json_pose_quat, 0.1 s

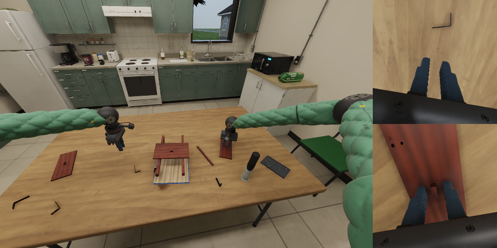R 781 -422 782, 0 0 -100, 42 91 0, 26. L 708 262 954, 0 0 -100, -99 13 0, 17. Base. Camera 151 -14 1493, 79 -13 -60, -16 -99 0
{"right": {"position": [0.781, -0.422, 0.782], "rotation": [0.000, -0.212, -0.977, 0.001], "gripper": 0.026}, "left": {"position": [0.708, 0.262, 0.954], "rotation": [0.001, -0.661, 0.750, -0.001], "gripper": 0.017}, "base": [0.000, 0.000, 0.000]}

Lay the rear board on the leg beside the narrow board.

{"right": {"position": [0.780, -0.422, 0.782], "rotation": [0.001, -0.213, -0.977, 0.001], "gripper": 0.029}, "left": {"position": [0.707, 0.262, 0.954], "rotation": [0.000, -0.661, 0.750, -0.001]}}
